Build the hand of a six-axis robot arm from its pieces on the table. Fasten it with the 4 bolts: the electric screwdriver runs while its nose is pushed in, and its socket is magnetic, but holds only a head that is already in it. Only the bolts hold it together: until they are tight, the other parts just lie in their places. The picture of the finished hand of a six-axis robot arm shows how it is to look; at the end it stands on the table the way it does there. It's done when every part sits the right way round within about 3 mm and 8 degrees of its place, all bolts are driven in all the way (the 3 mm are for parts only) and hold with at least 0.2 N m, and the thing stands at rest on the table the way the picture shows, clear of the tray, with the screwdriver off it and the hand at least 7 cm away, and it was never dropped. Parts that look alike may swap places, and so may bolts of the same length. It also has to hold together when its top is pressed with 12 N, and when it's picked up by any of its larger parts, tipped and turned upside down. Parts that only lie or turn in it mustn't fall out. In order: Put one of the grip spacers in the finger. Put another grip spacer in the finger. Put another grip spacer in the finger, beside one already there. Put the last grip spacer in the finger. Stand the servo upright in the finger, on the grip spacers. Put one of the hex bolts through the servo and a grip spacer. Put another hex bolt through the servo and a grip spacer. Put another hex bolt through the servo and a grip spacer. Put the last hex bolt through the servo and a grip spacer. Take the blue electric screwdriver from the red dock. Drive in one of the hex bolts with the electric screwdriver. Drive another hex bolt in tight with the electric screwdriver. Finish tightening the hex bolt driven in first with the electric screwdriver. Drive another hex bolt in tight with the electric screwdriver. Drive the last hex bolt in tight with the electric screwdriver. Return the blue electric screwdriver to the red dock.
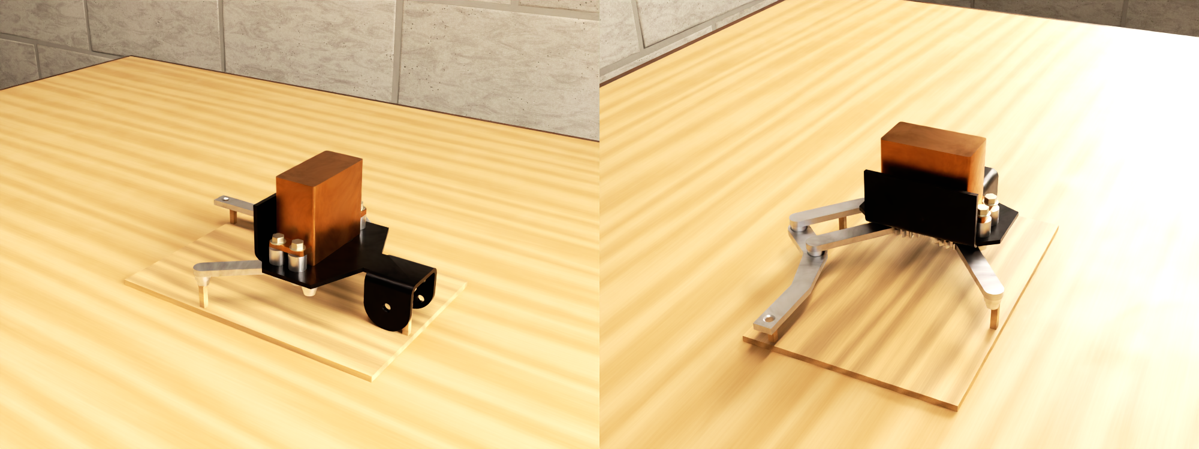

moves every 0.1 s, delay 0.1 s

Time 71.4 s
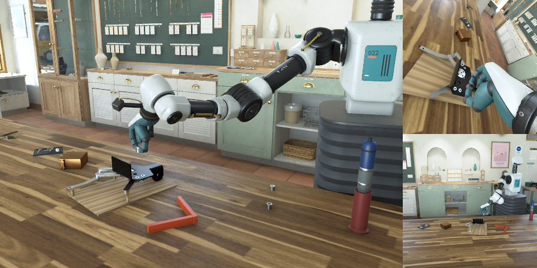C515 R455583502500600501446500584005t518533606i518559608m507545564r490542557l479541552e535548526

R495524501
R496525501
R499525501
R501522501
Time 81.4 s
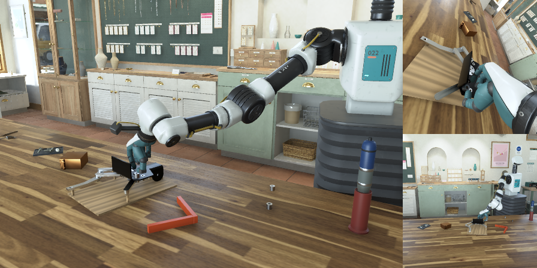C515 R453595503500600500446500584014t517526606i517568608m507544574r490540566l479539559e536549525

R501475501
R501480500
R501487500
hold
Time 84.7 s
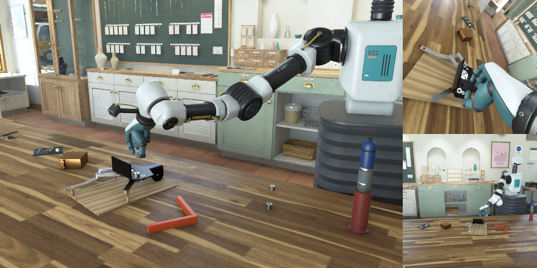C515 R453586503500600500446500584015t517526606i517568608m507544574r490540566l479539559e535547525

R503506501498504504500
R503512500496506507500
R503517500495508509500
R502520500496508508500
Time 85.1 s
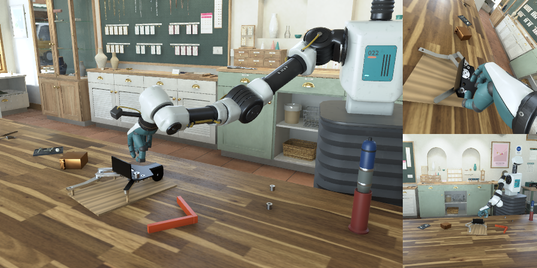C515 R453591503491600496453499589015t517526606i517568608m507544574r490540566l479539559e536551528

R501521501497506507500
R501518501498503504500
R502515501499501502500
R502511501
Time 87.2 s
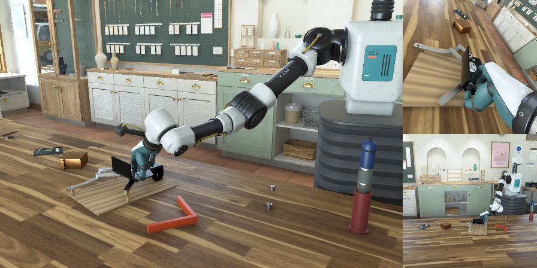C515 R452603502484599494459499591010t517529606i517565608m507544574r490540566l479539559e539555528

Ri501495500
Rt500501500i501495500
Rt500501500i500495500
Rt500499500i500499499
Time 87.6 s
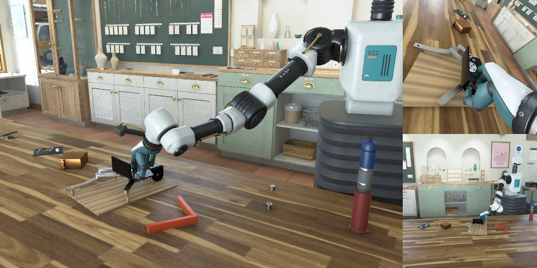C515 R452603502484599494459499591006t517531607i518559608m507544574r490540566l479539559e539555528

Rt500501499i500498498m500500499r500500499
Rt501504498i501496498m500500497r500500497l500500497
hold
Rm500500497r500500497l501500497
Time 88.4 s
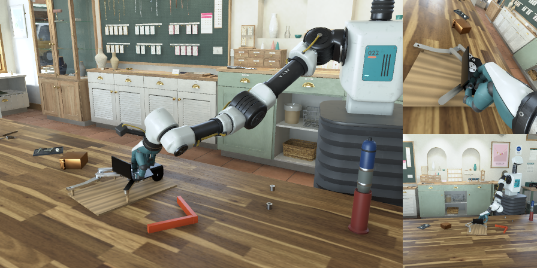C515 R452603502484599494459499591004t518532607i519559608m507544568r490540561l480540555e539555527

Rm500500497
Rr500501498l500501499
Rm500501498
hold
Rt499503498r500501499l500501499
hold
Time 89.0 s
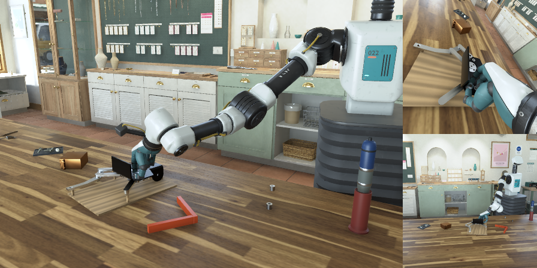C515 R452603502484599494459499591004t518532607i519559608m507545564r490541558l479540553e539554527

R502497501r500501499
R502495501
Rt500502498
R502497502
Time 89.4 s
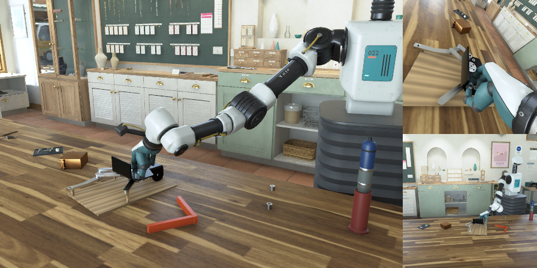C515 R452602502484599494459499591004t517532607i519559608m507545564r490542557l479541552e539555528

hold
R502497502
hold
hold
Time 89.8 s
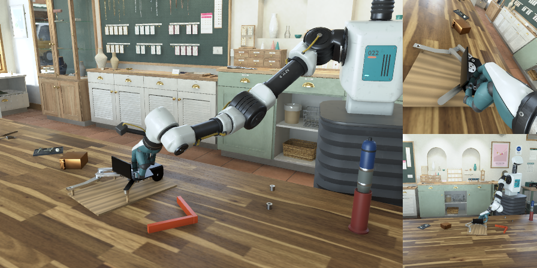C515 R453602503484599494459499591004t518532607i519559608m507545564r490542557l479541552e539555528

R502498501
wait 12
R502499501
R501500501
R501500501
R501499501
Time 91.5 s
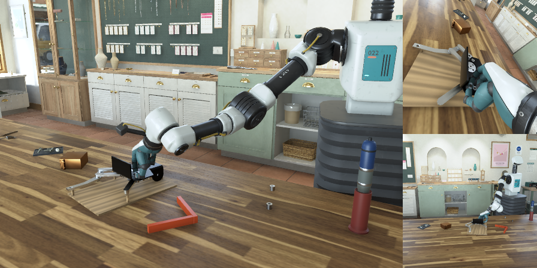C515 R453603503484599494459499591004t518532607i519559608m507545564r490542557l479541552e539555528

R501500501
R502498501
Rt500503499i501494497
Rt500503498i500495498
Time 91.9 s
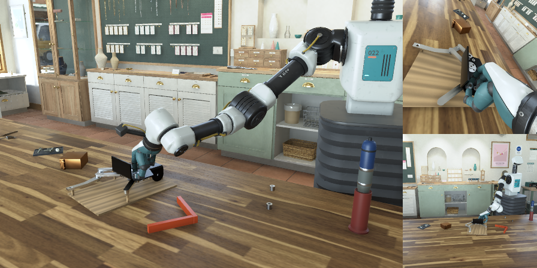C515 R453603503484599494459499591004t518533606i519558608m507545564r490542557l479541552e539555528

hold
Rt500504498
hold
Rt500503498
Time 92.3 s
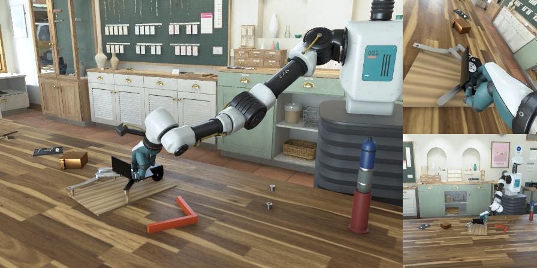C515 R453603503484599494459499591003t518533607i518558608m507545564r490542557l479541552e539555528

hold
hold
hold
hold
hold
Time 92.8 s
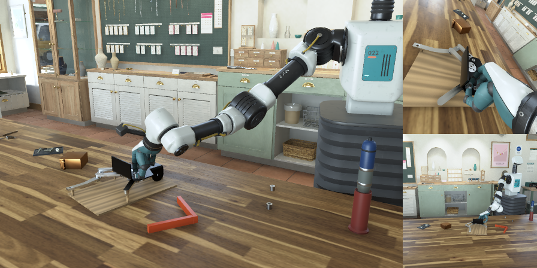C515 R453603503484599494459499591003t518533607i518558608m507545564r490542557l479541552e539555528

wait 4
R502497501
R504497501
hold
R502499501
hold
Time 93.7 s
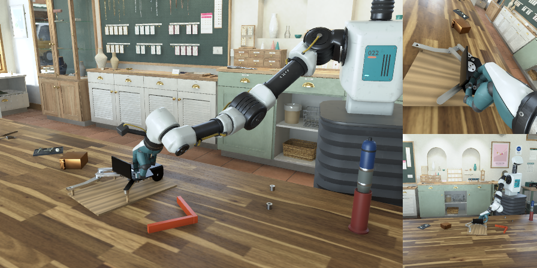C515 R453603503484599494459499591003t518533607i518558608m507545564r490542557l479541552e539555529

hold
hold
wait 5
Rt500502499i501497498
Rt500501500i500499500
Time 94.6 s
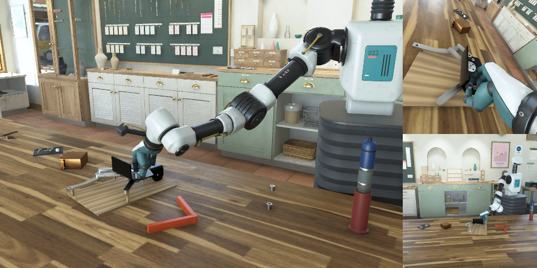C515 R453603503484599494459499591003t518533607i518558608m507545564r490542557l479541552e539555529

Rt500498500i500502500
Rt500496500i499504500
R502498501
Rt500499500i500504500m500499504r500499504l500499503
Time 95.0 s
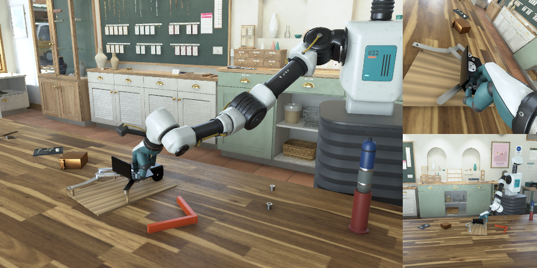C515 R453603503484599494459499591008t518530607i518561608m507545564r490542557l479541552e539555529

Rt500498500i500505500m500500506r500499505l500499505
Rm500500506r500499506l500498505
Rm500500506r500499505l500499504
Rr500499504l500499503
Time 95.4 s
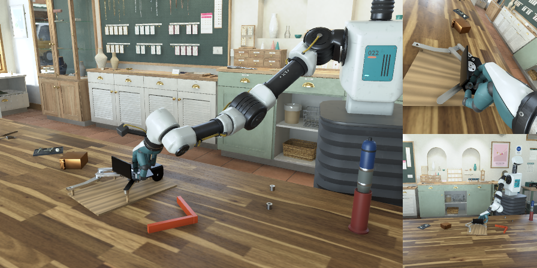C515 R453603503484599494459499591012t518528607i518566608m507544571r490541563l479539557e539555529

Rm500499503
R501496501
R501493502
R501489501
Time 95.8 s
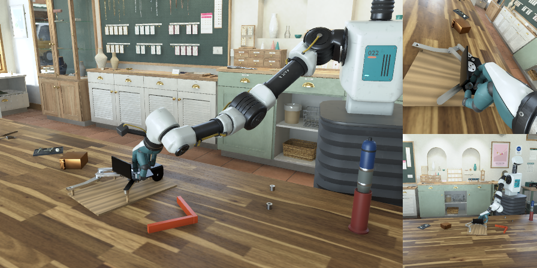C515 R453602503484599494459499591012t518528607i518566608m507543574r490540566l479539559e539555529

R501484501t499498500i499502500
R501477500
R501473501
R501471502
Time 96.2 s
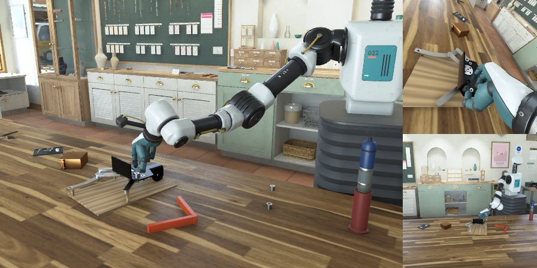C515 R453594503484599494459499591015t517526607i517568608m507543574r490540566l479539559e537554530

R501473502
R501479501
R502485501
R502491501
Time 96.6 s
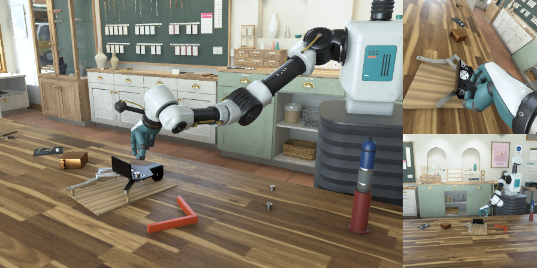C515 R453586503484599494459499591015t517526607i517568608m507543574r490540566l479539559e535552531

hold
hold
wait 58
R501494501
R502484500
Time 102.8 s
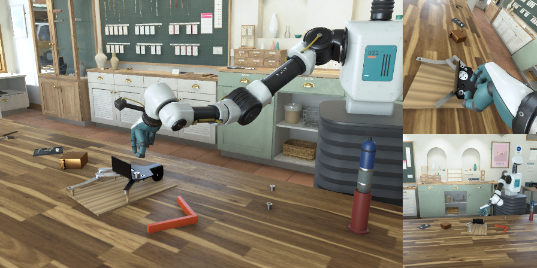C515 R453585503484599494459499591015t517526607i517568608m507543574r490540566l479539559e535552531

R503476499499499499500
R505475497499496498500
R507480496500492496500
R510490493500487494500
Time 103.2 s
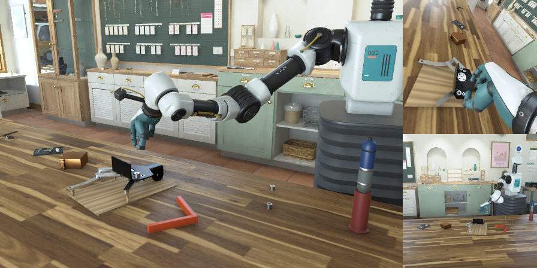C515 R454577502487599492455501589015t517526607i517568608m507543574r490540566l479539559e534550532

R512499490499483492500
R513504490499482491500
R513503490499482492500
R513503489499482492500
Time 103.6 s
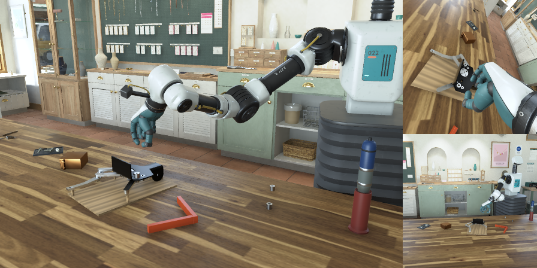C515 R459577498500600490436508576015t517526607i517568608m507543574r490540566l479539559e534552535

R513503488499482492500
R514503489499482492500
R514503490499482492500
R513502490499482492500
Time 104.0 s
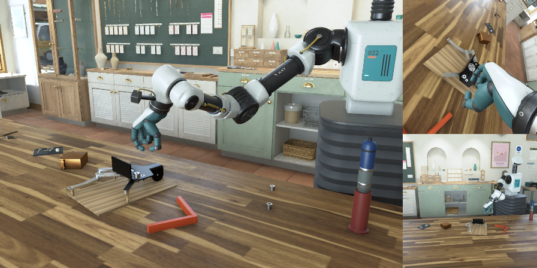C515 R464580493514599491420517557015t517526607i517568608m507543574r490540566l479539559e534553538

R513501490499482493500
R513500491499482494500
R513500491499482494500
R514500491499482494500
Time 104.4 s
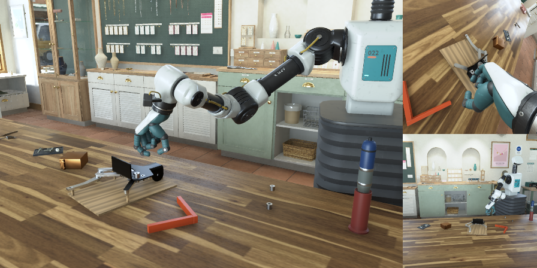C515 R470581489526596496410526534015t517526607i517568608m507543574r490540566l479539559e533553539

R515500491499481495500
R515499492499481495500
R516499492499481495500
R516500491499481495500
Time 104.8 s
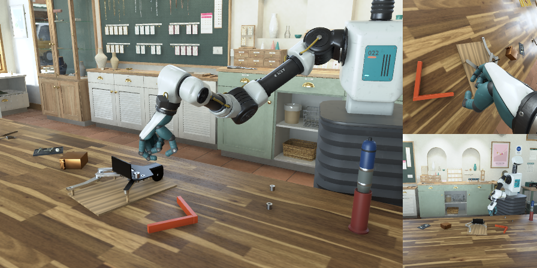C515 R476581485534594503406534508015t517526607i517568608m507543574r490540566l479539559e533554541

R516500491499482496500
R516499492498481496500
R516498493498481496500
R516498495498481496500
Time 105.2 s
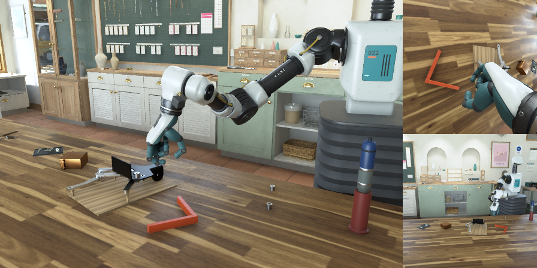C515 R482582482538592511410539481015t517526607i517568608m507543574r490540566l479539559e534554542

R516498495498481496500
R516498495498481497500
R517499495498481497500
R517499495498481497500
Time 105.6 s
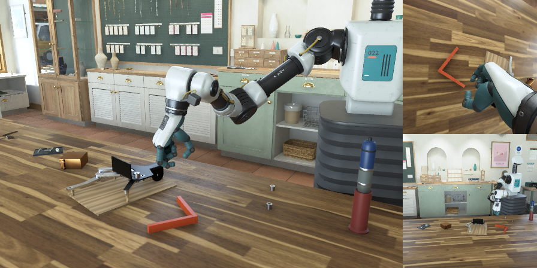C515 R489582480538590520421543457015t517526607i517568608m507543574r490540566l479539559e534555544

R517498496498481497500
R518498496497481498500
R519498497497481498500
R519498498498481498500
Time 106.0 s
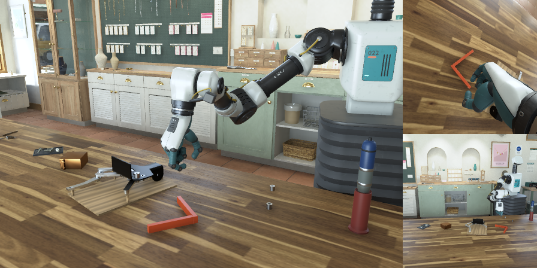C515 R496582478534590527438544435015t517526607i517568608m507543574r490540566l479539559e534555546

R519498498498481498500
R519499497497481497500
R518499497497481497500
R518498498497481498500
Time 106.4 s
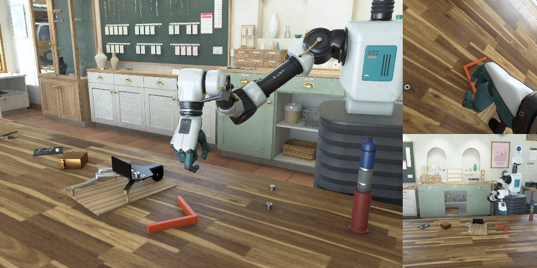C515 R503582477529590533460543419015t517526607i517568608m507543574r490540566l479539559e534556547

R519497499496481499500
R519496500496481499500
R518496500496481498500
R518497499495482498500
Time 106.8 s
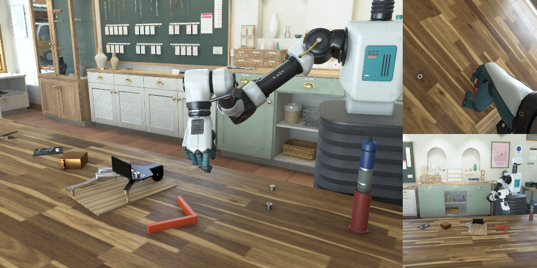C515 R510582476520591536486539409015t517526607i517568608m507543574r490540566l479539559e534556550

R519497498495482499500
R519497499496481499500
R519497499496481498500
R518497499495481498500
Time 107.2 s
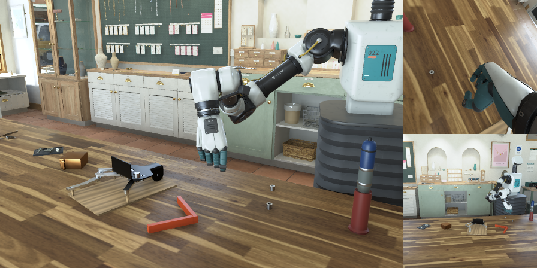C515 R517581476513593535512533406015t517526607i517568608m507543574r490540566l479539559e534556551

R518498499495481499500
R519498500495481499500
R520497501495482498500
R519496503494482498500
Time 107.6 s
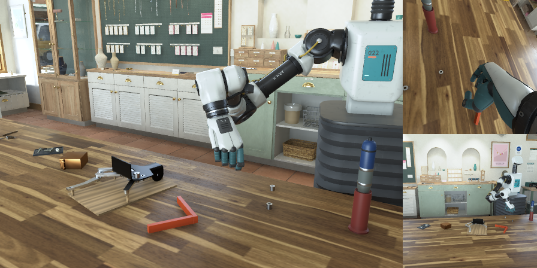C515 R524581475505595530538526411015t517526607i517568608m507543574r490540566l479539559e534557552

R519496503494482498500
R520496503494482498500
R521496503494482498500
R521496505493481498500
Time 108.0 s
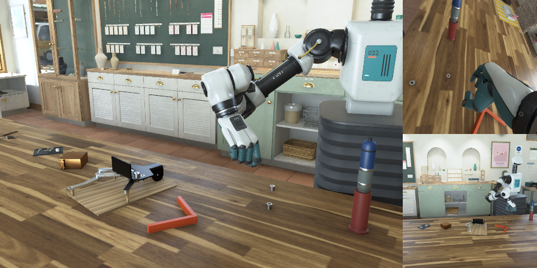C515 R532580476501597523561517423015t517526607i517568608m507543574r490540566l479539559e534556554

R520496505493482498500
R520496505493482498500
R521496505493482498500
R520496504494482498500
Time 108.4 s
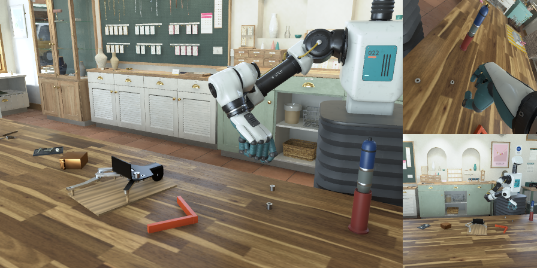C515 R540580478498599512580509441015t517526607i517568608m507543574r490540566l479539559e533555557

R519496503494482498500
R519497503494484498500
R517497503495486498500
R513498502496490499500
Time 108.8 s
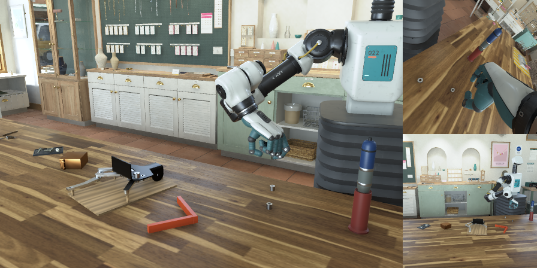C515 R548579479499600503592502462015t517526607i517568608m507543574r490540566l479539559e534557557

R509498502497494499500
R505498501499497500500
R502498501500499500500
R501499500
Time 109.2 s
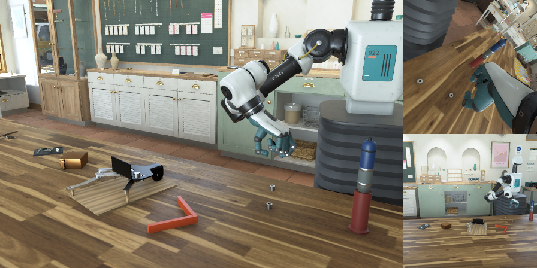C515 R551578479500600500595500470015t517526607i517568608m507543574r490540566l479539559e534557557

hold
hold
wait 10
R501505500
R500514500
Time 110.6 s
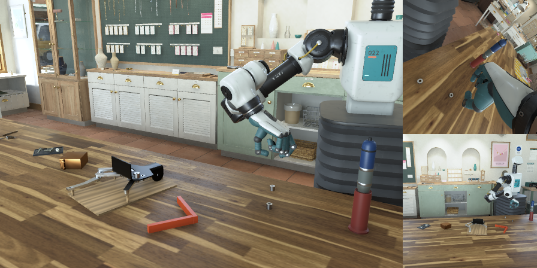C515 R551579479500600500595500470015t517526607i517568608m507543574r490540566l479539559e534558557

R499526500
R499535499
R499541498
R498543497
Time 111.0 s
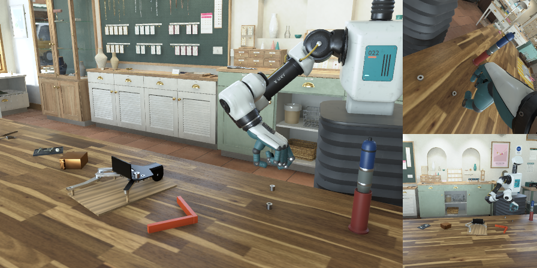C515 R550591479500600500595500470015t517526607i517568608m507543574r490540566l479539559e541565557

R499541499
R500536501
R501530502
R502525501
